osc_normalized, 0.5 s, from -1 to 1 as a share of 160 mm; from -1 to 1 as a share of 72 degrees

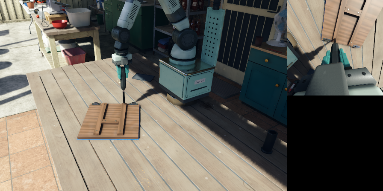R 365 -74 209, 0 1 -100, 100 -10 0, 29. Camera 830 963 729, -43 -75 -49, -87 50 0

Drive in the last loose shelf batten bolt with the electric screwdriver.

[0.003, 0.001, -0.030, 0.000, 0.000, 0.000, 1.00]
